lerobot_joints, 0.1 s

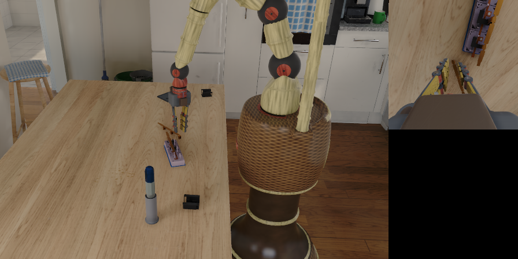R joints 11 18 34 110 8 18 -139, 466 -72 60, 0 4 -100, 86 51 2, 24. Torso joints 233. Base. Camera 330 1503 944, 4 -87 -49, -100 -5 1
{"j1.pos": 11.0, "j2.pos": 18.3, "j3.pos": 34.2, "j4.pos": 109.6, "j5.pos": 7.9, "j6.pos": 18.0, "j7.pos": -139.2, "grip.pos": 18, "t1.pos": 233.3, "forward.pos": 0.0, "left.pos": 0.0, "turn_left.pos": 0.0}

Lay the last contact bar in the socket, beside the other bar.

{"j1.pos": 9.3, "j2.pos": 18.2, "j3.pos": 34.7, "j4.pos": 110.0, "j5.pos": 1.6, "j6.pos": 17.0, "j7.pos": -142.8, "grip.pos": 18, "t1.pos": 233.3, "forward.pos": 0.0, "left.pos": 0.0, "turn_left.pos": 0.0}
